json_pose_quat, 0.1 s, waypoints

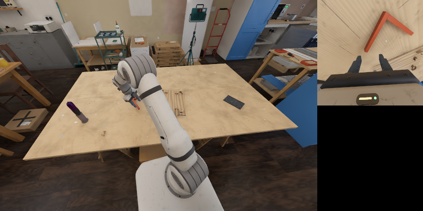R 598 151 70, -8 -35 -93, 76 -63 17, 53. Base. Head -14 48. Camera 0 130 675, 65 -17 -74, -25 -97 0
{"arm": {"position": [0.598, 0.151, 0.070], "rotation": [0.147, 0.895, 0.405, -0.111], "gripper": 0.053}, "base": [0.000, 0.000, 0.000], "head": [-0.252, 0.836]}

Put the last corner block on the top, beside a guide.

{"arm": {"position": [0.543, 0.237, 0.071], "rotation": [0.183, 0.848, 0.469, -0.167]}, "head": [-0.237, 0.839]}
